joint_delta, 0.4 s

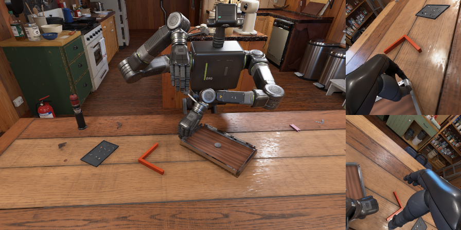R joints 105 47 -46 112 -103 115 -126, 462 -230 338, 0 0 -100, 100 0 0, 96, tips 15 -12 123, 21 106 124, 4 106 125, -13 107 122, -28 104 102. L joints 87 -2 -87 92 50 -63 56, 434 -221 49, -7 -13 -99, -71 70 -5, 5, tips 15 -32 124, 15 -60 126, 7 -44 64, -10 -42 57, -21 -41 52. Torso joints 181. Base. Camera 1191 -312 658, -84 5 -54, 5 100 0

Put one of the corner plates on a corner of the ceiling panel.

R500500500499500500500500 L501502497501491497503495t500491498i501508497m500500500r500500500l500500500 B500500500
